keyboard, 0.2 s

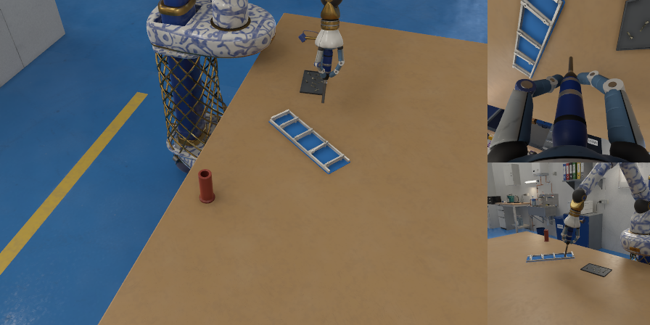R 275 896 1325, 2 95 -30, 77 18 61, 20, tips 0 -18 145, 20 12 146, -12 7 146. Base. Camera 1056, -1 71 71, 100 1 0

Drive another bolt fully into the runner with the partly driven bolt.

> d3 w29 i4 q13 j3 x3
